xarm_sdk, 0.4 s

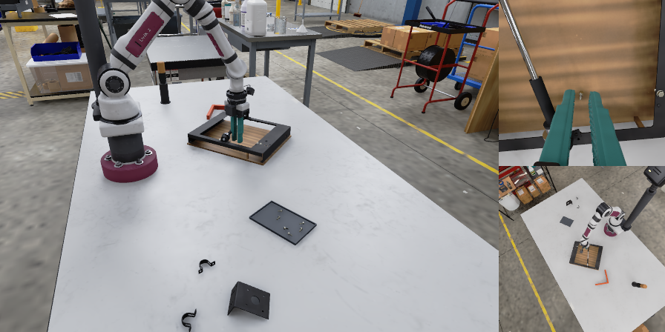R 368 21 44, 0 0 -100, 52 -85 0, 15. Camera 53 -998 575, 29 81 -52, 94 -33 1
arm.set_servo_cartesian([367.8, 20.7, 44.4, 179.8, -0.2, 31.7])
arm.set_gripper_position(162)

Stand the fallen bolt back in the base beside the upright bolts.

arm.set_servo_cartesian([367.6, 19.8, 27.0, 180.2, 0.2, 29.9])
arm.set_gripper_position(237)
